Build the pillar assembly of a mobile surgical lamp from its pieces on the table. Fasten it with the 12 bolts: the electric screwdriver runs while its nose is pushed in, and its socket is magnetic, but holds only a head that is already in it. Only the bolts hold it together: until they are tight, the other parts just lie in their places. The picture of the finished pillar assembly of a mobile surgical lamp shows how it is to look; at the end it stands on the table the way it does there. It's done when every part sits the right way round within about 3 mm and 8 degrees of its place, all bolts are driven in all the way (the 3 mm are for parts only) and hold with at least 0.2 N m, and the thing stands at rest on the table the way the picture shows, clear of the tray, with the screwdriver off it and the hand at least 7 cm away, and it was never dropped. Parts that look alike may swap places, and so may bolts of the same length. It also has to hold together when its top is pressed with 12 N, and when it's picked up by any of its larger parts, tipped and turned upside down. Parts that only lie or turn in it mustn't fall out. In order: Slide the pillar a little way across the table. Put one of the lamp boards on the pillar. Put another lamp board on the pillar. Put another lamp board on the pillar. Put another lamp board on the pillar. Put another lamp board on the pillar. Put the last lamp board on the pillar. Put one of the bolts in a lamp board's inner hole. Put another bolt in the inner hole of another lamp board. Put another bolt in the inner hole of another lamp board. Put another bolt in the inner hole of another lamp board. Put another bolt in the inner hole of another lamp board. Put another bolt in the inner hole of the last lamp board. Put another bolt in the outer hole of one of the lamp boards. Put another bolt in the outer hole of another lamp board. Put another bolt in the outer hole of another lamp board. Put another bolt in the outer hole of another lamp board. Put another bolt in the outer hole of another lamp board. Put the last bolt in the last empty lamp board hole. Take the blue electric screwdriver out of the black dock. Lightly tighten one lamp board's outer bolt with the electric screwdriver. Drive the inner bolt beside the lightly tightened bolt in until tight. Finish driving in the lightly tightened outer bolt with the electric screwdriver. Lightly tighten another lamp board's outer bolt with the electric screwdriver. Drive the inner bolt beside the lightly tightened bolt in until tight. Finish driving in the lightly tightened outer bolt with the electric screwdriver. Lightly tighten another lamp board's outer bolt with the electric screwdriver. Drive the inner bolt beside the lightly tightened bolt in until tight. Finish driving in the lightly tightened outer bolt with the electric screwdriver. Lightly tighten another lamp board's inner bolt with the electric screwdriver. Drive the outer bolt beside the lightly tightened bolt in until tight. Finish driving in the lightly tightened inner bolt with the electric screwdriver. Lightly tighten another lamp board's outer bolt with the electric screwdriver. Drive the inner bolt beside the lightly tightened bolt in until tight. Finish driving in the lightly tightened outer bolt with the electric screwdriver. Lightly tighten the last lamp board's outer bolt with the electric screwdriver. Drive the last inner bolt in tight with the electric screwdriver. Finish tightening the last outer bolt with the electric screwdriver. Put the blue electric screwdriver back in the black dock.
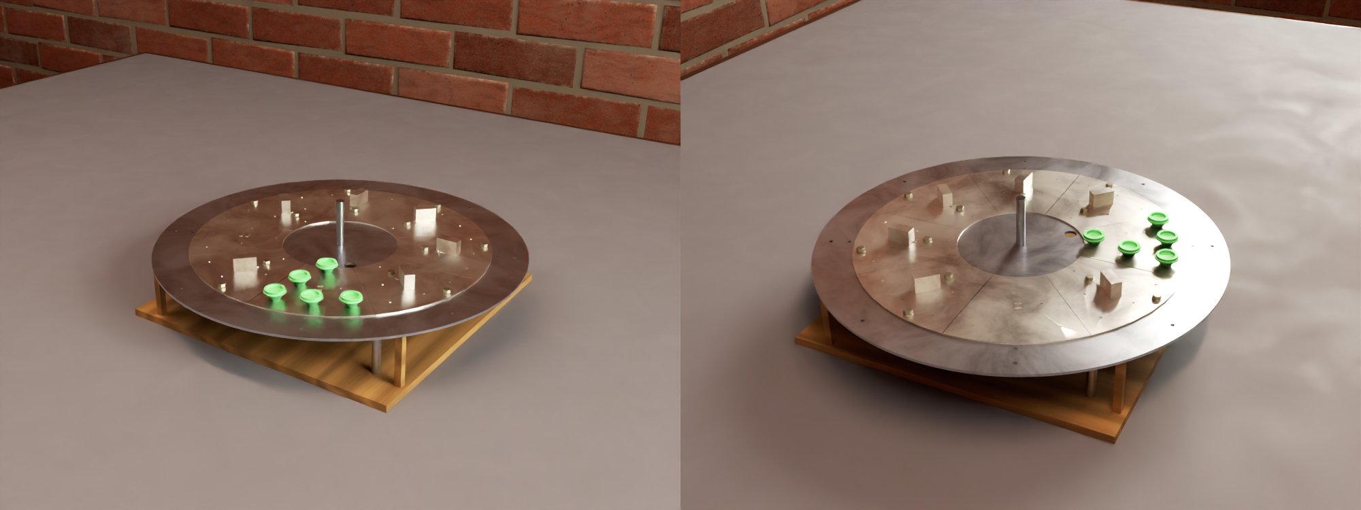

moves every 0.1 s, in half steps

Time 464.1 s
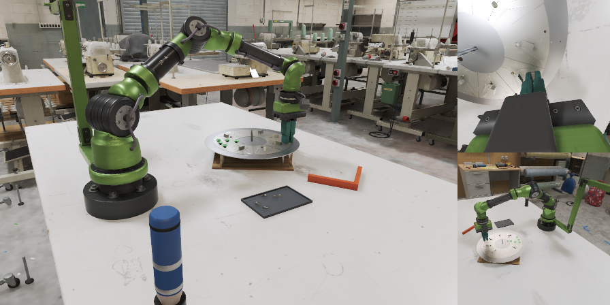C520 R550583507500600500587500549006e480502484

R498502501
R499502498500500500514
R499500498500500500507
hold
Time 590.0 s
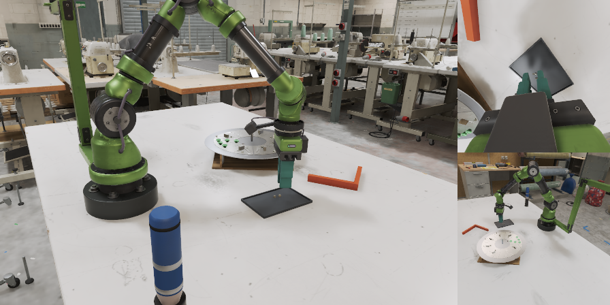C520 R539588439500600500505500400017e481480450

R500508500
R500516500
R500524500
R499526498
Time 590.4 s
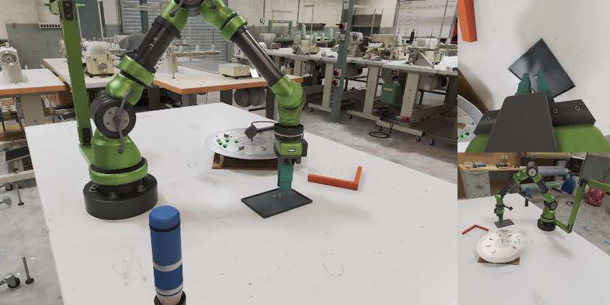C520 R539591439500600500505500400017e483481450

R501524497
R502518499
R501510502
R500506500
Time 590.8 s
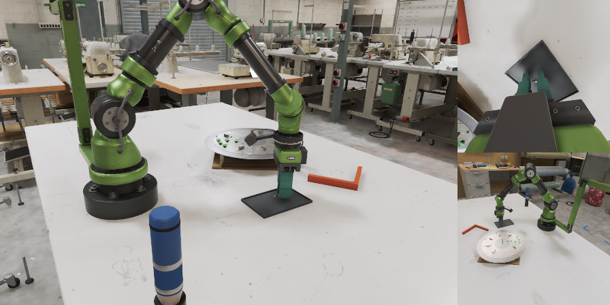C520 R539595439500600500505500400017e485483451

R500504500
R500502500
hold
R500500500500500500483
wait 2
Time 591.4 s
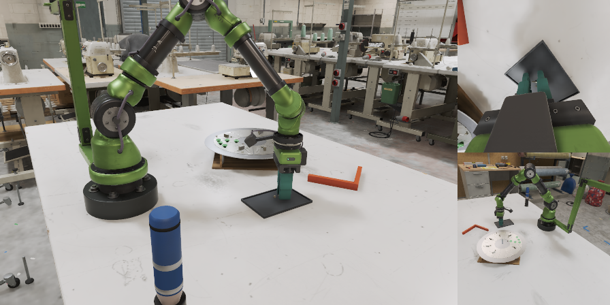C520 R539596439500600500505500400017e486483451

hold
hold
hold
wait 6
R500494500500502500500
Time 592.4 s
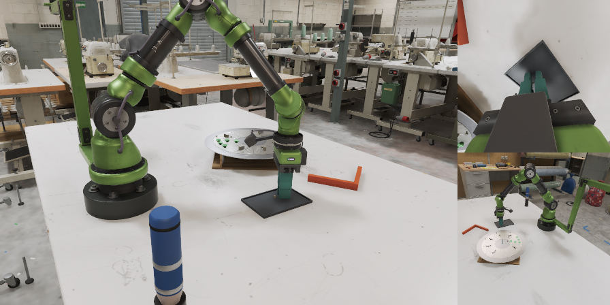C520 R539596439500600500505500400010e486483451

R500486500500504500500
R502486499500514500500
R504490500500524500500
R504494500500530500500
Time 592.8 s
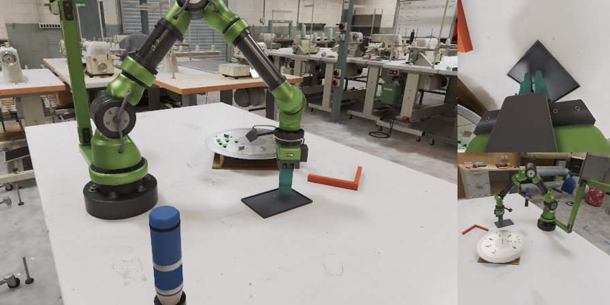C520 R540593439500600500492500400010e484482451

R504498500500534500500
R507500501500534500500
R507500501500534500500
R505500502500536500500
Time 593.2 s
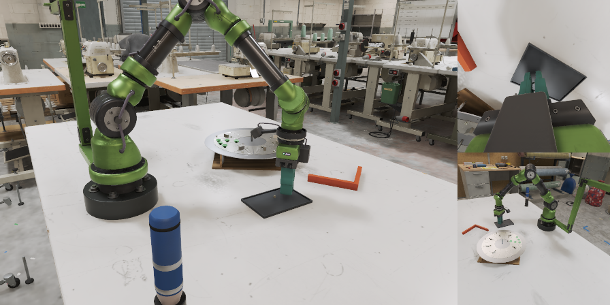C520 R541593439500600500469500405010e485484454

R505500502500536500500
R504502500500536500500
R504502500500534500500
R504502503500532500500
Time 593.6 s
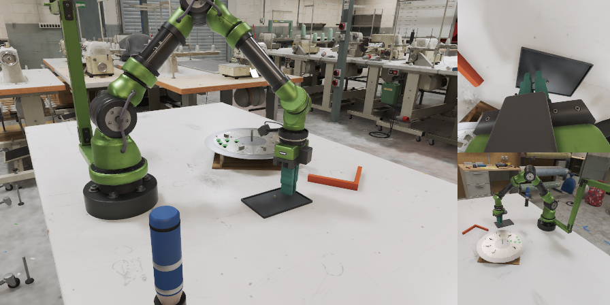C520 R542593439500600500442500418010e486485456

R503504501500530500500
R503508501500520500500
R502512499499508498500
R502510499
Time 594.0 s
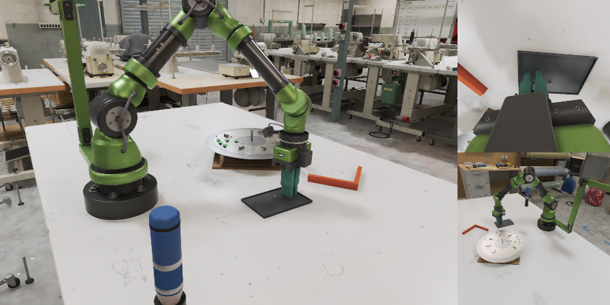C520 R542595439500600499433500426010e486487458

R500508500502502499500
R500504500
R500502500500500500515
R500500500498500501507
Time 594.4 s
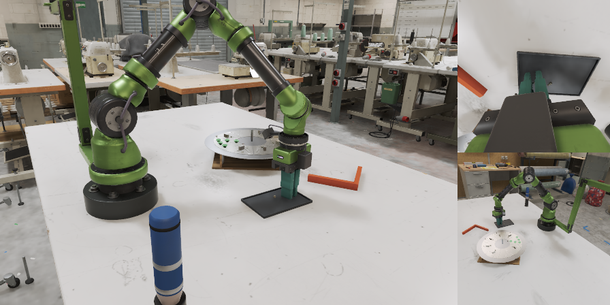C520 R542596439500600500432500427010e487487458

hold
hold
hold
hold
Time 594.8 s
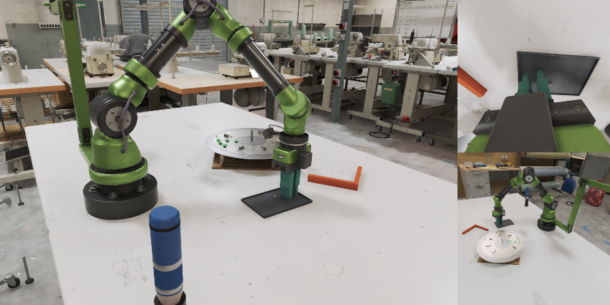C520 R542596439500600499432500427017e487487458

hold
hold
hold
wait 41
R500498500
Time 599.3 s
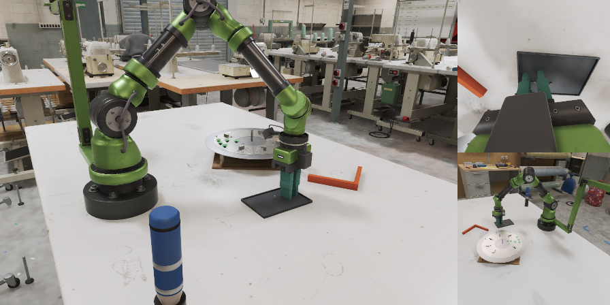C520 R542596439500600499432500427017e487487458

R500496500
R500492500
R500486500500498500500
R501482497498496496500
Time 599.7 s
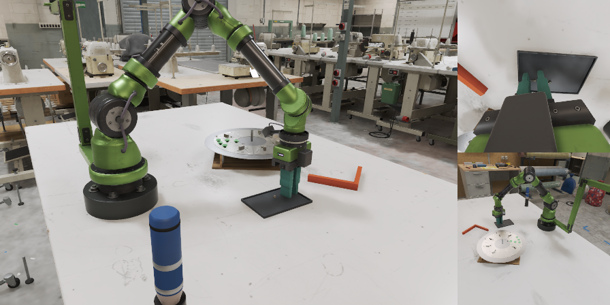C520 R542594439500600499432500426017e486486458

R503478496494492492496
R502476495489486487500
R501476493488482484500
R502478495486478480500
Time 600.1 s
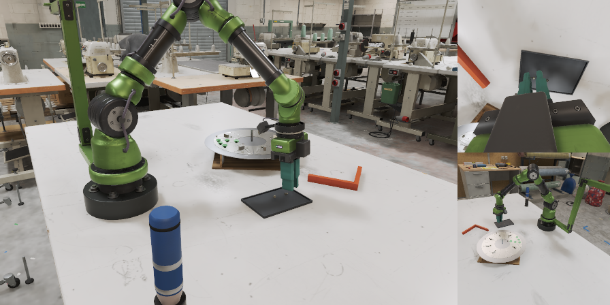C520 R543589438509599493440500420013e480482458

R505478496485476478500
R505482497485476478500
R506488499487474478500
R507494501487472478500
